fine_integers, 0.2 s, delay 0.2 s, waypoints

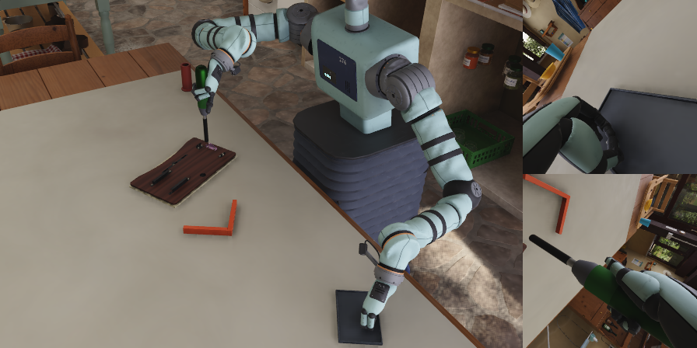R 557 -54 321, 80 -39 -46, 35 92 -17, 0, tips 57 79 66, 17 28 69, 4 21 56. L 412 582 1, 0 -1 -100, -84 -53 0, 0, tips 15 -33 90, 16 -44 92, 6 -36 61. Base. Camera 1012 1149 1003, -40 -70 -59, -87 49 0
55685,-5395,32080,2657,20603,-3976,0,5668,7929,6619,1728,2773,6884,420,2107,5628,41195,58228,66,27477,-15123,82,0,1485,-3299,9036,1611,-4403,9159,561,-3620,6082,0,0,0

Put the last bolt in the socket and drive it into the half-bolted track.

55638,-5457,32153,2667,20646,-3959,0,5406,7951,6804,1734,2687,6335,454,2495,5043,41224,58264,99,27477,-15124,86,0,1486,-3450,8965,1609,-4194,9077,559,-3615,5968,73,47,-4
